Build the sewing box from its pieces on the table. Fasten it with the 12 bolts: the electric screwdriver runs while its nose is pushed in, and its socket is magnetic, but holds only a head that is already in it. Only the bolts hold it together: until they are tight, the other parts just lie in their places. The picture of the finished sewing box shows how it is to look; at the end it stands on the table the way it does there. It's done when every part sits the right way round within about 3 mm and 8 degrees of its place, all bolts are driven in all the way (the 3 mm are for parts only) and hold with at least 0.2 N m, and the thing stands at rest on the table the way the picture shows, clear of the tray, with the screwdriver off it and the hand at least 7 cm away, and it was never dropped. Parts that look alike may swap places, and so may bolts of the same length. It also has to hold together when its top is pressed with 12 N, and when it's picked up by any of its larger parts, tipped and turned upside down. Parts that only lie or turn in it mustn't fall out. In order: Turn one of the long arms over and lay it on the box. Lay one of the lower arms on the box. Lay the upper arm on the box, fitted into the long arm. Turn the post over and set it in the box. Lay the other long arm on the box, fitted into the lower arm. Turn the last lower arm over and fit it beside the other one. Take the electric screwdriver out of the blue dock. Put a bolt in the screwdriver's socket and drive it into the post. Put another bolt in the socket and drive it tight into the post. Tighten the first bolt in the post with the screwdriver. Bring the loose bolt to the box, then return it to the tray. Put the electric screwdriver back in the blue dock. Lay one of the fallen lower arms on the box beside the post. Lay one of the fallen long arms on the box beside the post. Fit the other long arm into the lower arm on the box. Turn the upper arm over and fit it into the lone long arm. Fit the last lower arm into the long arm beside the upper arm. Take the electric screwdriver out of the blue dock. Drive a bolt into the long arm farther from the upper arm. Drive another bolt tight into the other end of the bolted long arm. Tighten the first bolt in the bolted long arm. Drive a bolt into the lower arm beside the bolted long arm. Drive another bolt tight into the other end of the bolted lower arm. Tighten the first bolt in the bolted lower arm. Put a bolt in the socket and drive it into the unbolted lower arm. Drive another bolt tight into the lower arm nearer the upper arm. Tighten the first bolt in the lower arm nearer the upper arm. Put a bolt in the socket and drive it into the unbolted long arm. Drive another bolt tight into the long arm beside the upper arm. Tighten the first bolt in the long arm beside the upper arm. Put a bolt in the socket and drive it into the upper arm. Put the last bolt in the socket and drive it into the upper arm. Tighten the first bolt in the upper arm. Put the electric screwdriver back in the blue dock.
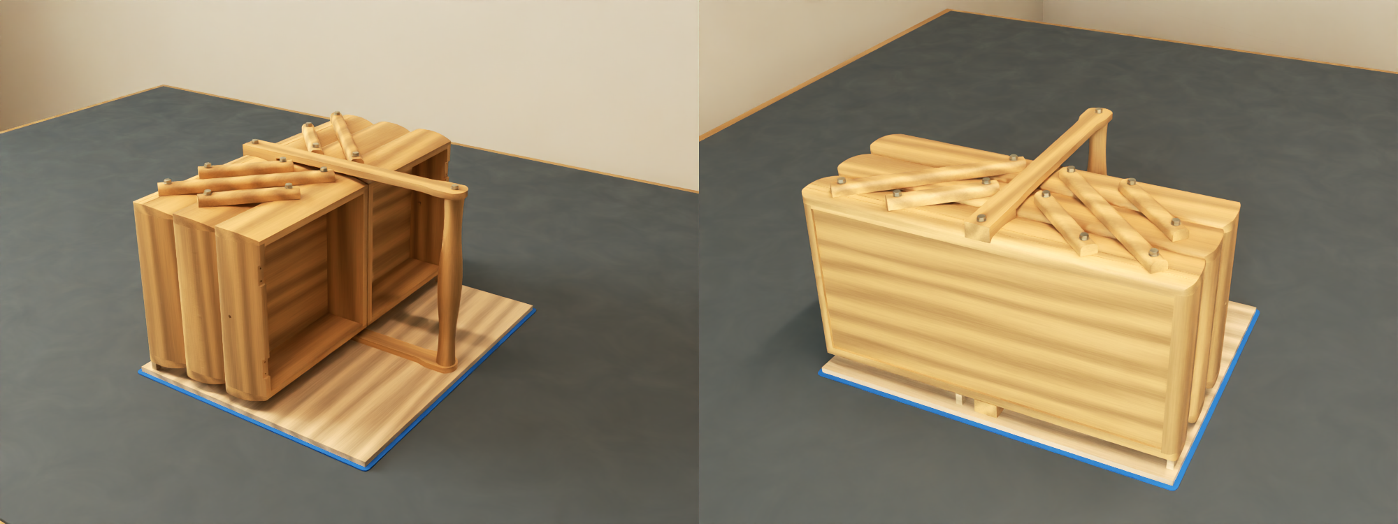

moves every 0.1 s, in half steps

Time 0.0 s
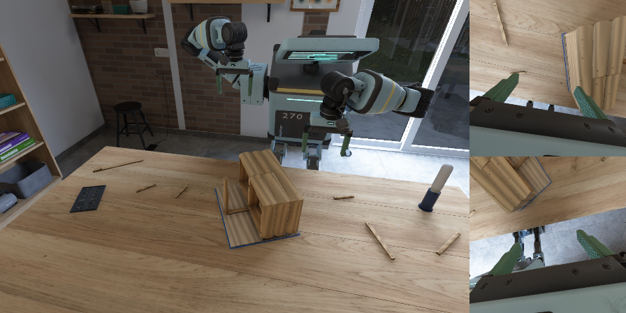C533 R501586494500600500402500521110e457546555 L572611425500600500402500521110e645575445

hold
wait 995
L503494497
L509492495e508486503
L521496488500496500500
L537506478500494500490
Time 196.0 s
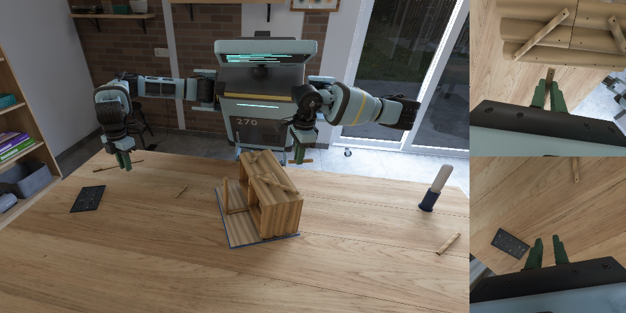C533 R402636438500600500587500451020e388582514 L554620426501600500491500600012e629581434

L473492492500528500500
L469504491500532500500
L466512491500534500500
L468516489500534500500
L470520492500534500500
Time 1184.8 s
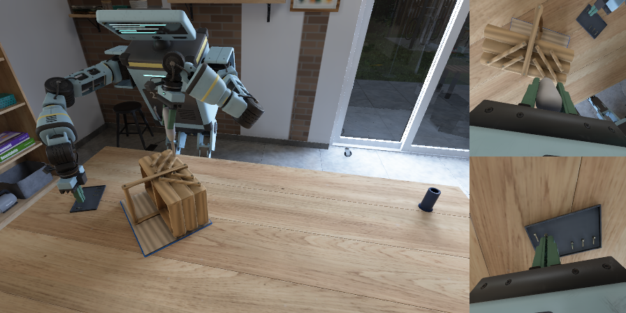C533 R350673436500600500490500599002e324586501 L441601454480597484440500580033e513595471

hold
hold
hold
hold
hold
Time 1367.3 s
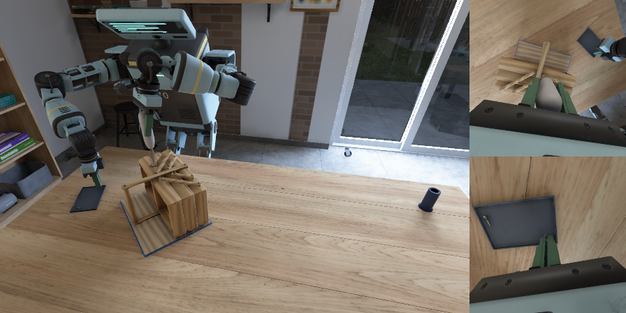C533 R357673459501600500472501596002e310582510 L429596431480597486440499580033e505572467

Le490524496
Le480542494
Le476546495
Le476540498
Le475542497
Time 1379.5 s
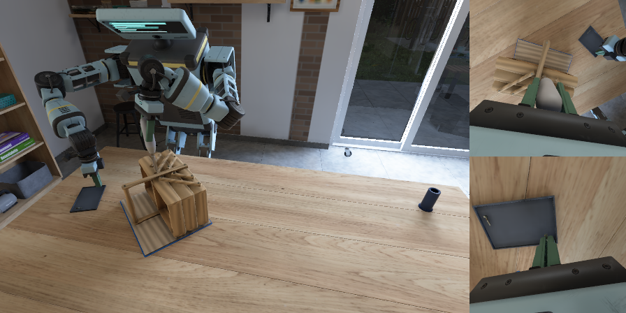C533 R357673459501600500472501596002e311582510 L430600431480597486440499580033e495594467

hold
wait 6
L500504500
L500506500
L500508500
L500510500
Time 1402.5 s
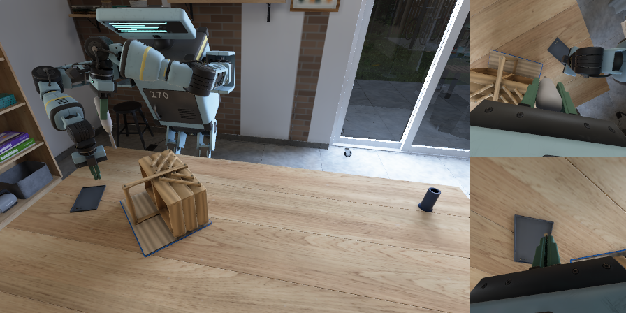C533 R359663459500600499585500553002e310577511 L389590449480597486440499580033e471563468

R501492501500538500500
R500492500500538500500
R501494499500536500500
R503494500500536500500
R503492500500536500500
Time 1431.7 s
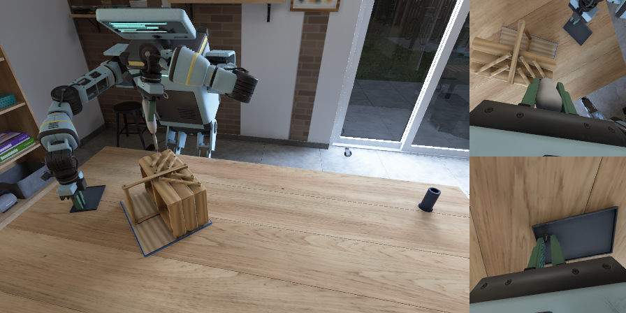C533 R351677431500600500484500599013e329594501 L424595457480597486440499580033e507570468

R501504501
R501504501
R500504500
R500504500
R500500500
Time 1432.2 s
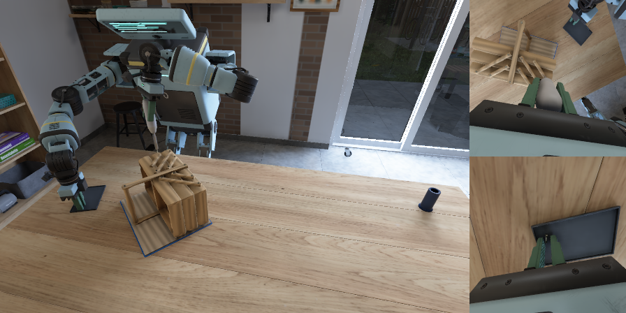C533 R351678432500600500484500599013e329595501 L424595457480597486440499580033e507570468

hold
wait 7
R500500500500500500497
hold
R500500500500500500497
hold
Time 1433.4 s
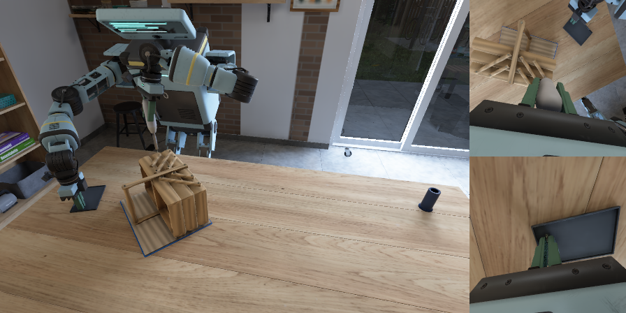C533 R351678432500600500484500599004e329595501 L424595457480597486440499580033e507570468

R500500500500500500497
hold
hold
R500496500
R500492500
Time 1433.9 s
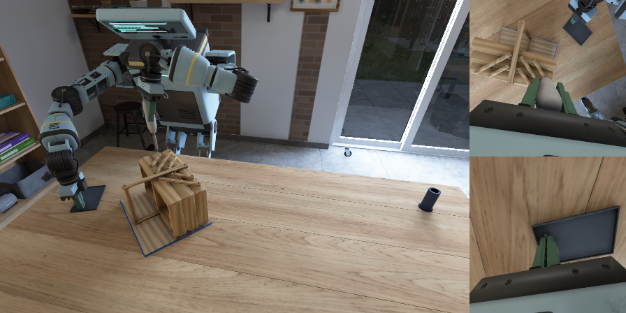C533 R351677431500600500484500599001e329594501 L424595457480597486440499580033e507570468

R500488500500500500507
R499484501
R500482500
R500484500
hold
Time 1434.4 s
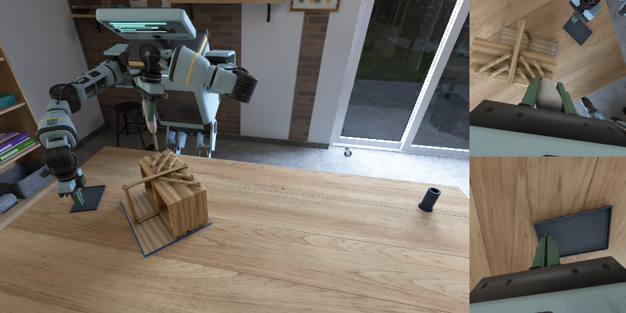C533 R351673432500600500484500599002e328592501 L424595457480597486440499580033e507570468

R500498500
hold
hold
hold
hold
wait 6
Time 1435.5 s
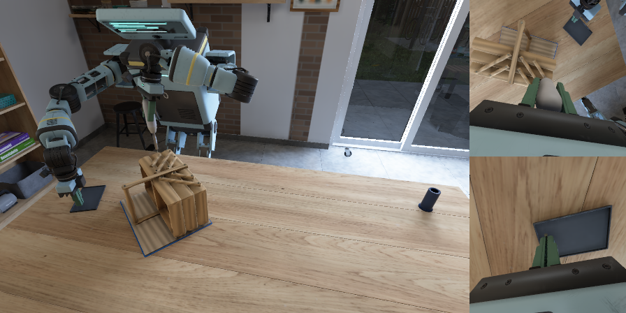C533 R351673431500600500484500599002e328592501 L424595457480597486440499580033e507570468

Le494516497
Le483536494
Le476548492
Le475550494
Le470550495
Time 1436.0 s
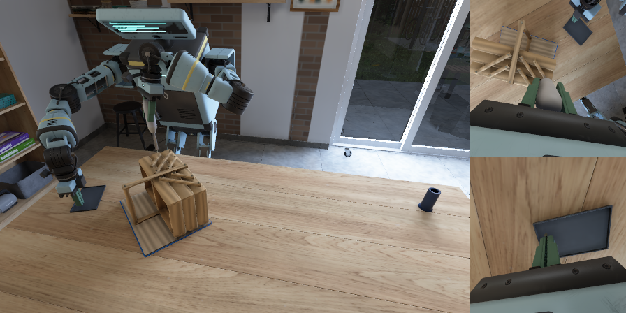C533 R351673431500600500484500599002e328592501 L424595457480597486440499580033e503579466

Le468548498
Le475540500
hold
hold
hold
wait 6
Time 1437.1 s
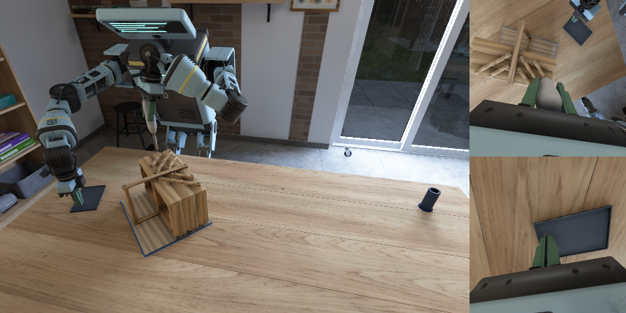C533 R351673431500600500484500599002e328592501 L424595457480597486440499580033e498587466

hold
hold
hold
hold
hold
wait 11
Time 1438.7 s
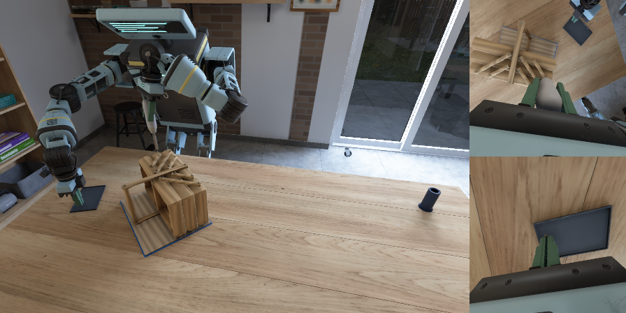C533 R351673431500600500484500599002e328592501 L424595457480597486440499580033e498587466

hold
hold
hold
hold
hold
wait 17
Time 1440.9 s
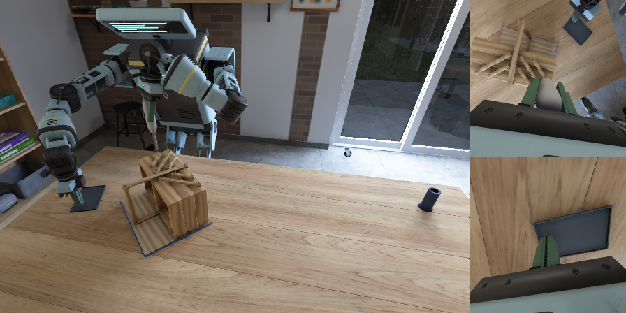C533 R351673431500600500484500599002e328592501 L424595457480597486440499580033e498587466

hold
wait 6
L503502503
L507506504
L507508504
L501504501
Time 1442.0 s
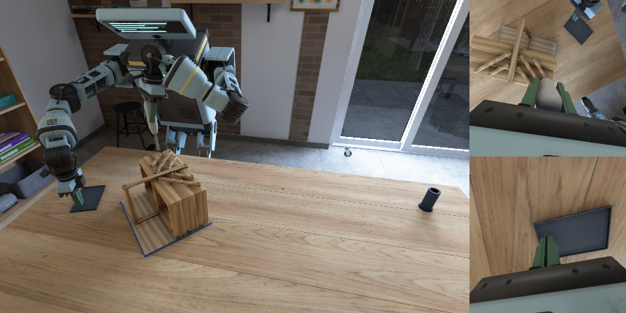C533 R351673431500600500484500599002e328592501 L425597458480597486440499580033e499588466

hold
L499500501
hold
hold
hold
hold
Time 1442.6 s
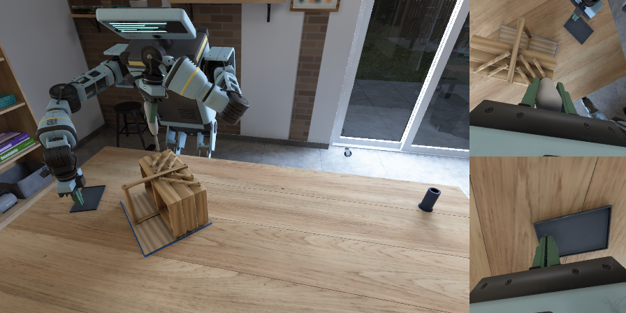C533 R351673431500600500484500599002e328592501 L425597458480597486440499580033e499588466

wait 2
L500500500
hold
L500502497
L500502497
L500502500
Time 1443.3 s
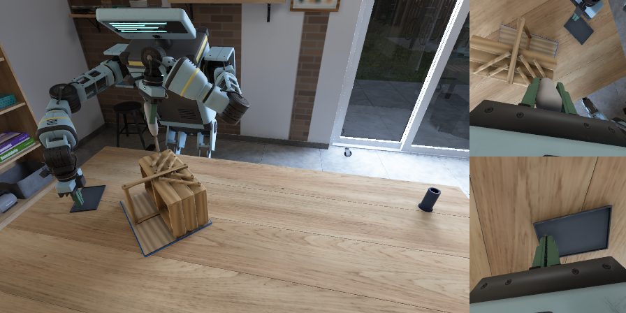C533 R351673431500600500484500599002e328592501 L425598458480597486440499580033e499589467

L500502500
L500502500
L500502500
hold
L500502500
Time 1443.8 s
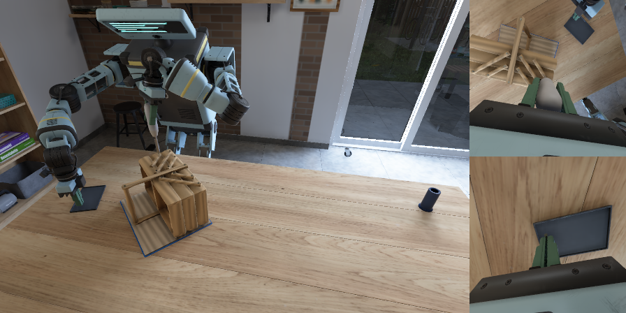C533 R351673431500600500484500599002e328592501 L425599458480597486440499580033e500589467

hold
L499502501
L500502503
L501502501
hold
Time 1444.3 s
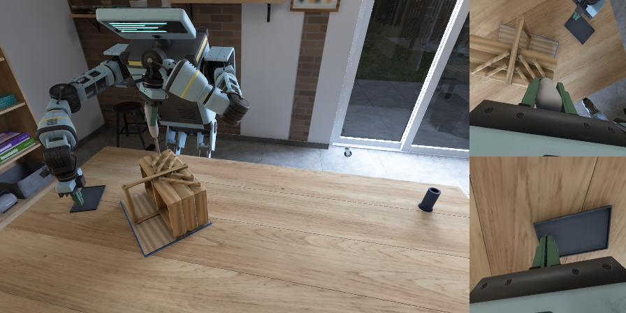C533 R351673431500600500484500599002e328592501 L425600458480597486440499580033e500590467

L500502500
hold
L501502501
L501502501
hold
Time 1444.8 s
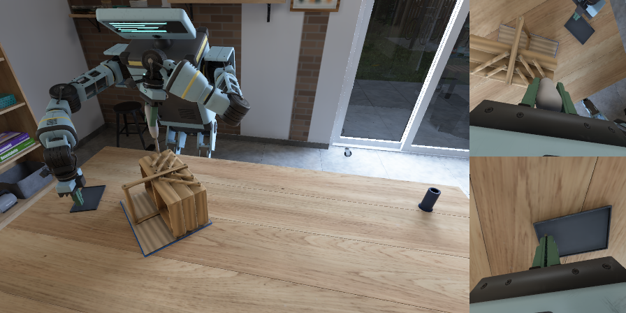C533 R351673432500600500484500599002e328592501 L425600458480597485440499580033e500590467

hold
L500504500
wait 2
Le484522501
hold
L500502500
hold
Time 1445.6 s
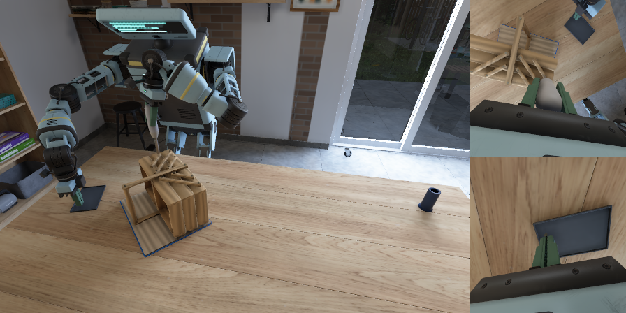C533 R351673432500600500484500599002e328592501 L425600458480597485440499580033e498593467

hold
L500500500
L499500499
hold
L501500499
hold
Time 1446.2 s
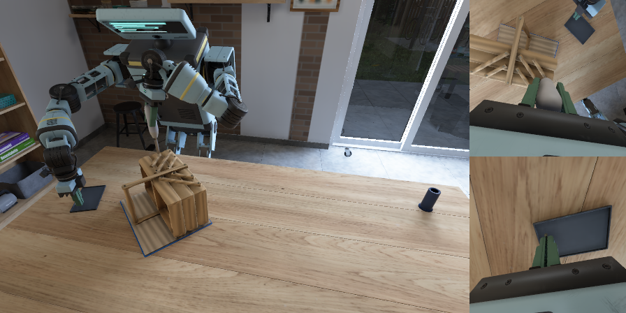C533 R351673432500600500484500599002e328592501 L425600458480597486440499580033e498593467

L503498500
L501500501
hold
L500500503
L497500503
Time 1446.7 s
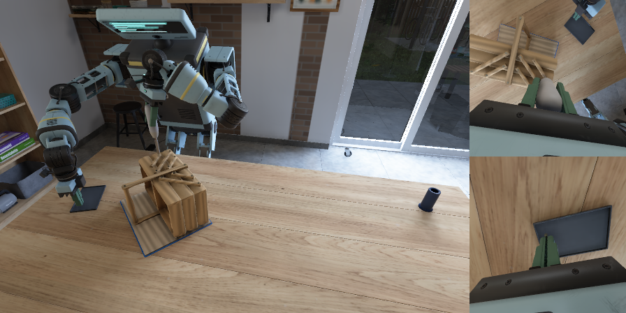C533 R351673431500600500484500599002e328592501 L425600458480597485440500580033e498593467

hold
L497500500
L497500497
L500500497
hold
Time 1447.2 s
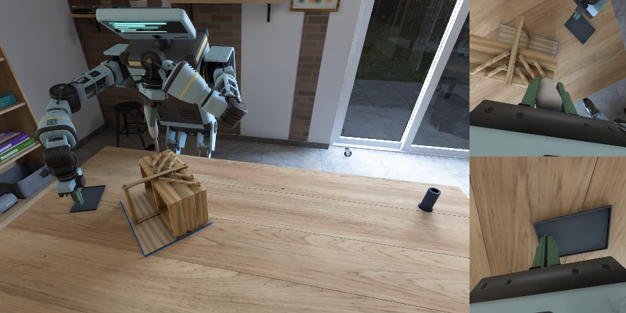C533 R351673432500600500484500599002e328592501 L425600458480597486440499580033e498593467

L501500499
L503500500
hold
L501500501
hold
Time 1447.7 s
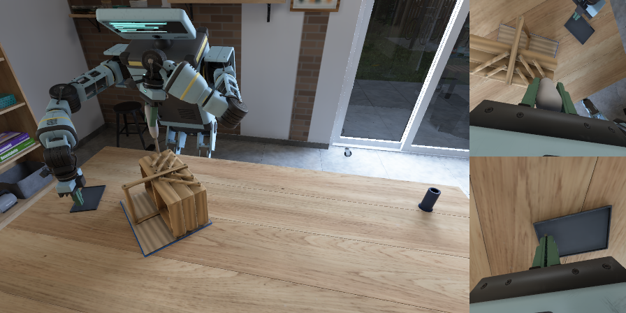C533 R351673431500600500484500599002e328592501 L425600458480597486440499580033e498593467

L500500500
hold
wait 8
L499500501
hold
hold
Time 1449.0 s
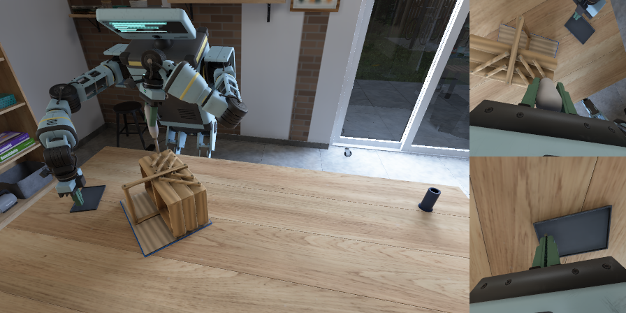C533 R351673431500600500484500599002e328592501 L425600458480597485440500580033e498593467

hold
L499500499
hold
hold
L501498499
L501500499
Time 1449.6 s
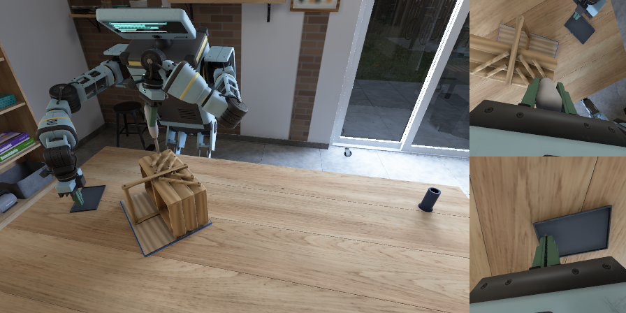C533 R351673432500600500484500599002e328592501 L425600458480597486440499580033e498593467

hold
L500500500
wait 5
L500500500
hold
hold
L500504500
L500506500
L500508500
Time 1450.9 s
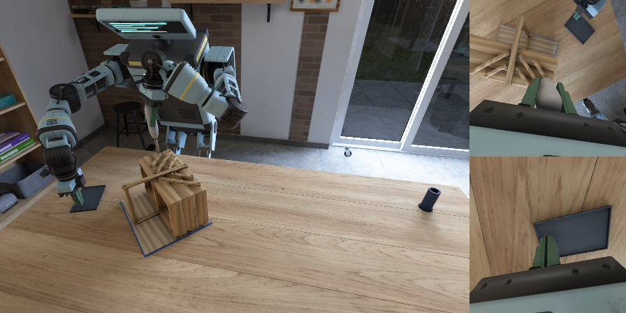C533 R351673432500600500484500599002e328592501 L425601458480597486440499580033e498593467

L500508500
L500508500
R500500500 L500508500
L500510500
hold
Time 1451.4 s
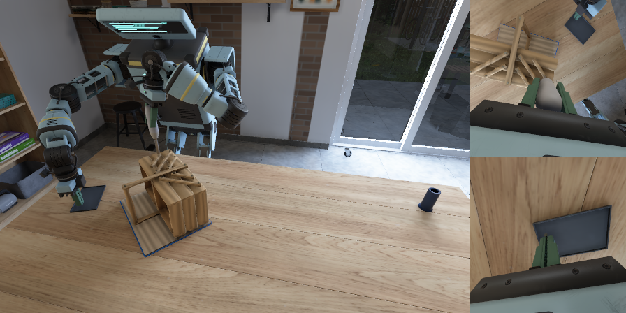C533 R351673432500600500484500599002e328592501 L425601458480597485440500580033e498593467

hold
L499510499
hold
hold
hold
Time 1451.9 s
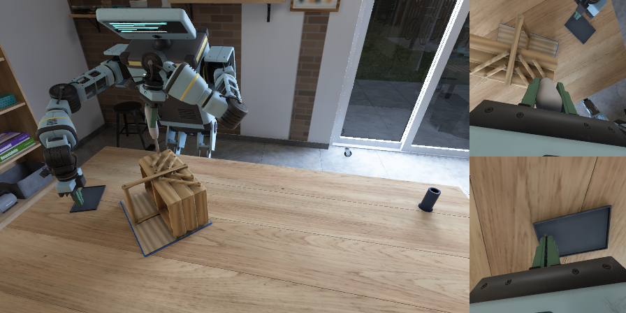C533 R351673432500600500484500599002e328592501 L425602458480597486440500580033e498594467

L500510500
hold
hold
hold
hold
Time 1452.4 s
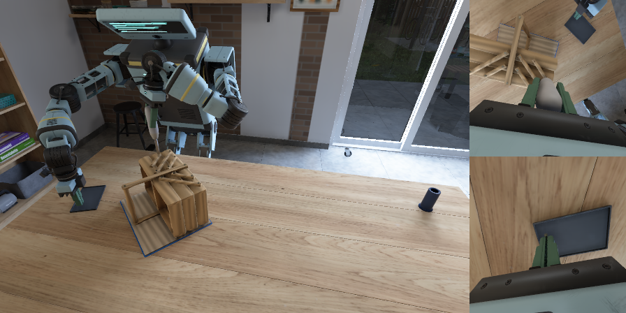C533 R351673432500600500484500599002e328592501 L425602458480597485440500580033e498594467

hold
hold
hold
L499510499
hold
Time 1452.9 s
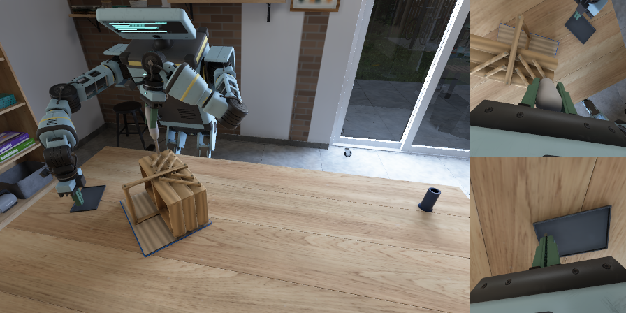C533 R351673432500600500484500599002e328592501 L425602458480597485440500580033e498594467

L500508500
L500500500
L500492500
L500490500e506482497
L500486500
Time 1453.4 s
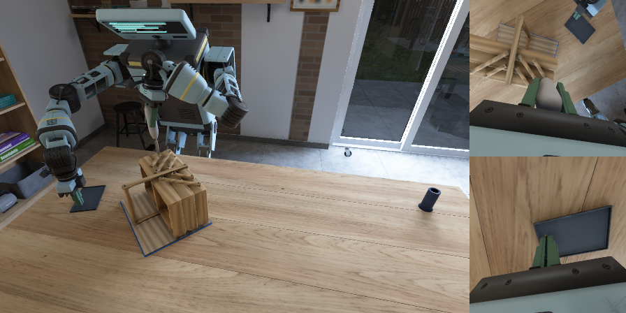C533 R351673431500600500484500599002e328592501 L425601458480597486440499580033e499592467

L500484500e509474497
L499490501
Le507486499
hold
hold
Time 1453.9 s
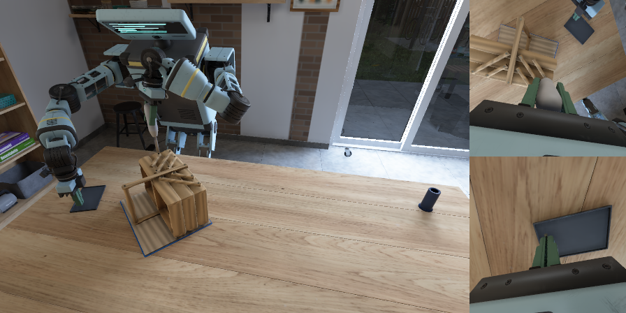C533 R351673431500600500484500599002e328592501 L425599458480597486440499580033e500588466

hold
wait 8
R500496500500502500500 L500492500
R500492500500504500500 L500484500e504480499
R500488500500510500500 L494476500e503462497
R501486501500516500500 L484470498e497452497
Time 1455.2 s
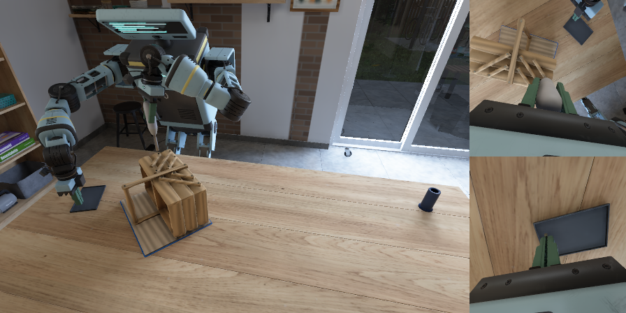C533 R351672432500600500488500599002e327591501 L424596458480597486440499580033e501584466

R501486501500526500500 L463470494e480444497
R500488500499532499500 L441476488e463438496
R501492501500536500500 L424484484e451434498
R501492501500536500500 L414486483e435446502
R503490500500536500500 L413484481
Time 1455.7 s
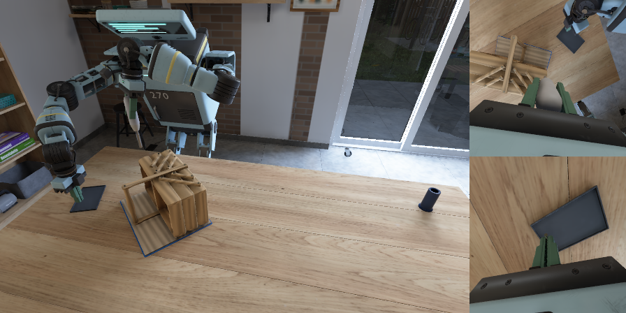C533 R351668432500600499520501598002e327588501 L405590453480597486440499580033e485567466

R503492500500536500500 L413486481
R504500504500538500500 L421496484
R501492501500538500500 L434494486
R501490501500536500500 L459498492
R503490503500536500500 L480502497
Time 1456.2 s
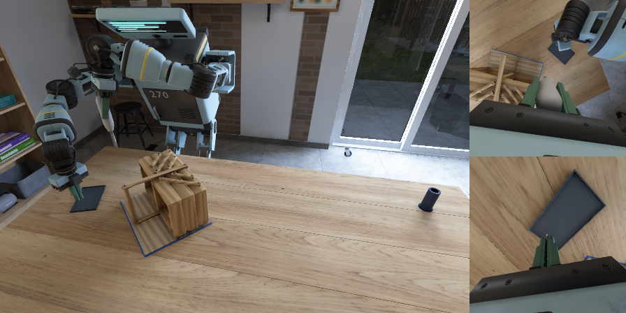C533 R352667432500600500550500586002e326588501 L389589450480597486440499580033e471565467

R503490503500536500500
R501492501500536500500
R503492500500536500500
R504492501500538500500
R503492503500538500500
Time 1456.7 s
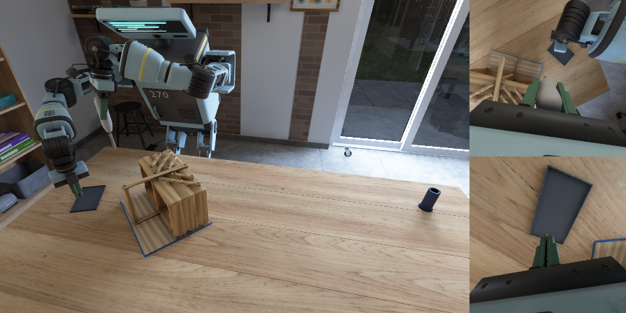C533 R353664433500600500577500564002e325586501 L388590449480597486440499580033e470565467

R501492501500536500500
R501492501500536500500
R503492500500536500500
R501492501500536500500 L500498500
R503492503500536500500
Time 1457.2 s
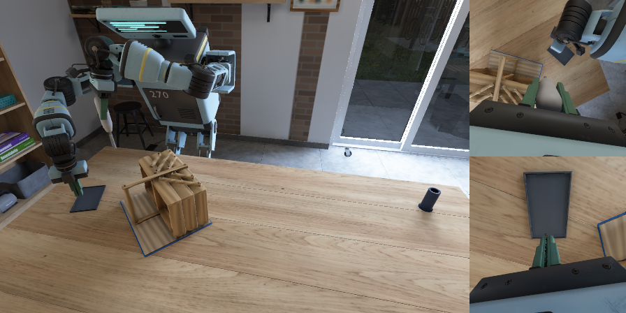C533 R353662433500600500594500533002e325585502 L389590449480597486440499580033e470565467

R503492503500536500500
R503492500500538500500
R501492501500538500500
R503492503500536500500
R503492503500536500500
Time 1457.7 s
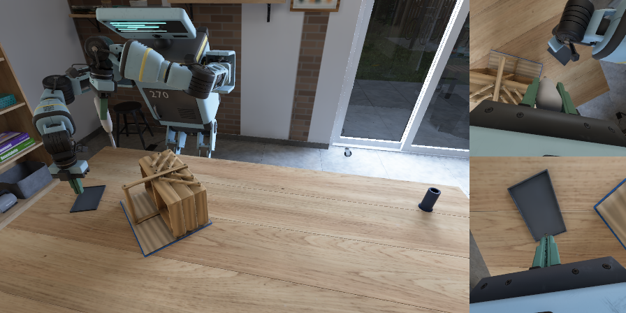C533 R354660434500600499600500498002e324583502 L388590449480597486440499580033e470565467

R501492501500536500500e500488497
R501494501500536500500
R504492501500536500500
R503492500500536500500
R501492501503536500500
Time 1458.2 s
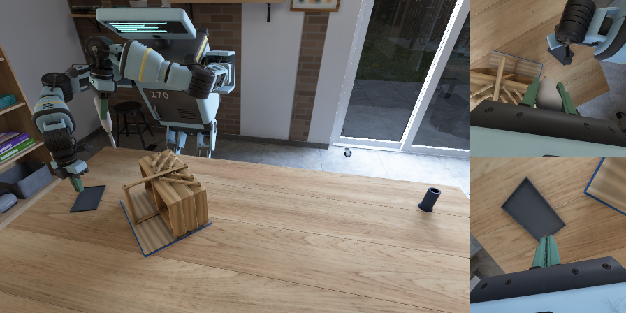C533 R355658434500600499593500464002e324581502 L388590449480597486440499580033e470565467

R504490504504536499500
R508486506507532496500
R511484509513528490500
R514482512519526485500
R517480514522524482500
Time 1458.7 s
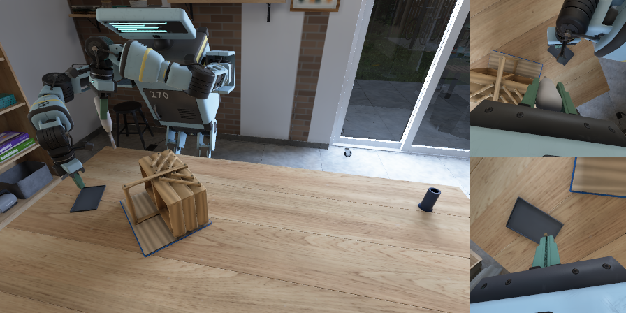C533 R357654436507599509579500438002e325581501 L388590449480597486440499580033e470565467

R519480517522522482500
R519480517522522479500
R521482516520522478500
R521482516517522478500
R521484516517522478500
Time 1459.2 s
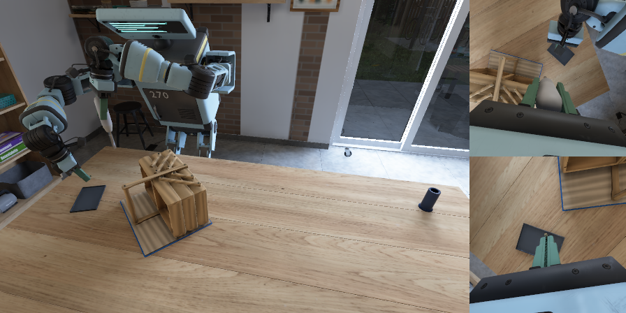C533 R362649441529593524564500423002e326583501 L388590449480597486440499580033e470565467

R522484517517524475500
R525484517516524476500
R524484516515522475500
R525486515513522473500
R525486515513522473500
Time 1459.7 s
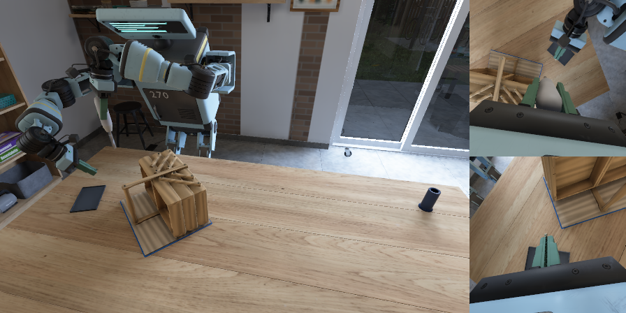C533 R369645446555579528545500411002e321588504 L388590449480597486440499580033e470565467

R525486515512524472500
R524486513509524472500
R524486513509522472500
R525486512506522472500
R525486509506524472500
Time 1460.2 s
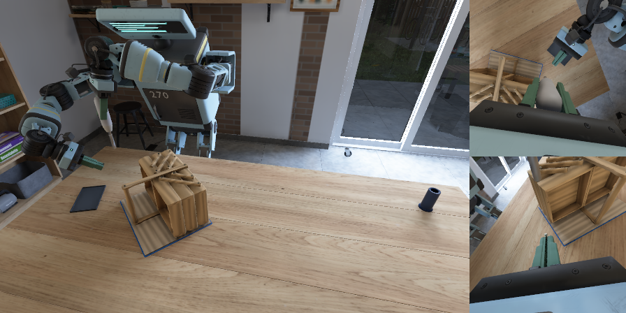C533 R376641449578559520525500403002e312594511 L388590449480597486440499580033e470565467

R525486509505524470500
R527486508503522469500
R525488506502522470500
R525486506501522472500
R525486506501524472500e479528536
